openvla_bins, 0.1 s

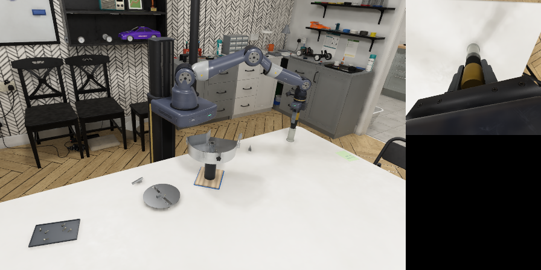R 544 -89 1611, -5 88 47, 65 -32 69, 36. Base. Camera 776, 5 -88 -46

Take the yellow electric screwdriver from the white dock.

128 128 128 128 128 128 0 128 128 128
